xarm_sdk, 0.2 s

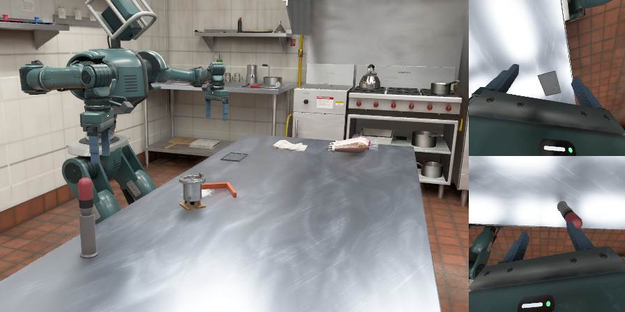R 376 -636 257, 0 0 -100, 27 -96 0, 76. L 354 285 232, 0 -1 -100, -87 49 0, 106. Base. Camera 1098 -1666 553, -31 92 -24, 95 32 1
right.set_servo_cartesian([375.6, -635.8, 257.4, 179.9, 0.2, 15.7])
right.set_gripper_position(587)
left.set_servo_cartesian([354.4, 285.1, 231.9, 179.9, -0.4, -119.1])
left.set_gripper_position(816)
base.move(0.0, 0.0, 0.0)

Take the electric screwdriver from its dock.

right.set_servo_cartesian([376.0, -635.9, 257.0, 179.9, 0.2, 15.7])
left.set_servo_cartesian([354.5, 284.7, 232.2, 179.9, -0.4, -119.1])
base.move(0.6, -25.7, 0.0)
